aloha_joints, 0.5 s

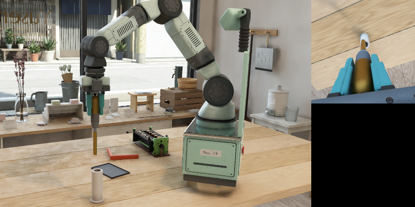R joints -9 31 38 98 -22 59 -70, 386 260 319, 0 0 -100, -82 -57 0, 30. Camera -154 1513 623, 25 -95 -20, -97 -26 3
[-0.162, 0.536, 0.666, 1.709, -0.377, 1.034, -1.213, 0.32]

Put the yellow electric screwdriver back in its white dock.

[-0.271, 0.678, 0.591, 1.797, -0.490, 0.818, -1.105, 0.21]
